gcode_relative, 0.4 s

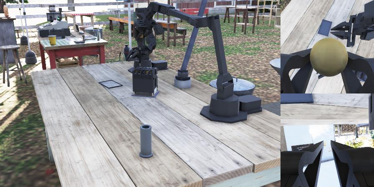R 294 -141 169, 92 27 -29, -27 96 3, 15. L 269 -17 305, 21 -49 -85, -92 -40 0, 35. Camera 897 1483 525, -36 -88 -31, -92 39 -2

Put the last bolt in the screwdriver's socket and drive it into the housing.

T1 G91 G1 X60.9 Y-56.6 Z0.8 A-0.1 B-0.1 C-12.3 S14.8
T2 G91 G1 X1.8 Y-0.2 Z-2.5 A0.0 B0.0 C0.2 S25.1
